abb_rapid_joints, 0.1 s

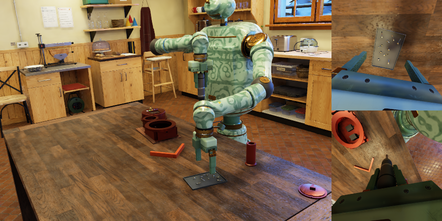R joints 98 -6 -84 101 132 -118 76, 310 100 300, 0 -1 -100, -95 32 0, 36. L joints 58 42 -53 59 93 -101 28, 550 406 73, -1 -1 -100, 24 97 -1, 108. Torso joints 350. Base. Camera 1233 1222 615, -51 -81 -29, -83 55 -6
T_ROB_R: MoveAbsJ [97.7,-5.8,-84.0,101.3,132.3,-117.7,75.6], vmax, fine, tool0;
T_ROB_R: g_MoveTo 35.6;
T_ROB_L: MoveAbsJ [58.2,41.5,-53.3,59.1,92.9,-100.6,27.5], vmax, fine, tool0;
T_ROB_L: g_MoveTo 108.1;
Set_torso [349.6];
Set_base [0.0,0.0,0.0];

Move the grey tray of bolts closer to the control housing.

T_ROB_R: MoveAbsJ [97.9,-5.8,-83.9,101.3,132.5,-117.7,75.7], vmax, fine, tool0;
T_ROB_R: g_MoveTo 25.6;
T_ROB_L: MoveAbsJ [57.8,41.3,-53.3,58.8,92.1,-99.6,27.1], vmax, fine, tool0;
Set_base [0.0,-0.2,0.0];
